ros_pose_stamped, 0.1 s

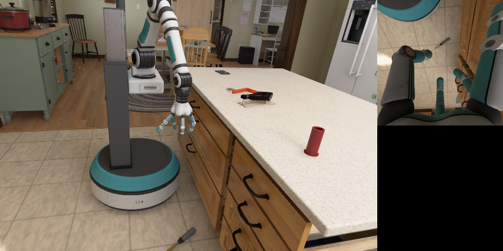R 203 -416 642, 0 0 -100, 51 -86 0, 64, tips 0 -40 147, 113 -36 129, 24 32 147, -23 32 147, -112 -36 129. Base. Camera -65 -1516 1184, 25 88 -41, 97 -24 6
pose: {position: {x: 0.2029, y: -0.4160, z: 0.6422}, orientation: {x: 0.964, y: 0.266, z: 0.002, w: 0.002}}
gripper: {position: 0.0640}
thumb: {thumb_x: 0.0000, thumb_y: -0.0399, thumb_z: 0.1465}
index: {index_x: 0.1126, index_y: -0.0363, index_z: 0.1294}
middle: {middle_x: 0.0238, middle_y: 0.0325, middle_z: 0.1469}
ring: {ring_x: -0.0233, ring_y: 0.0324, ring_z: 0.1466}
little: {little_x: -0.1123, little_y: -0.0364, little_z: 0.1294}
base: {forward: 0.0000, left: 0.0000, turn_left: 0.000}

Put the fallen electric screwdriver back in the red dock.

pose: {position: {x: 0.2024, y: -0.4152, z: 0.6285}, orientation: {x: 0.964, y: 0.266, z: 0.002, w: 0.002}}
thumb: {thumb_x: 0.0000, thumb_y: -0.0398, thumb_z: 0.1466}
index: {index_x: 0.1133, index_y: -0.0368, index_z: 0.1286}
middle: {middle_x: 0.0234, middle_y: 0.0331, middle_z: 0.1464}
ring: {ring_x: -0.0233, ring_y: 0.0322, ring_z: 0.1466}
little: {little_x: -0.1129, little_y: -0.0367, little_z: 0.1299}
base: {forward: 0.0000, left: 0.0001, turn_left: 0.000}
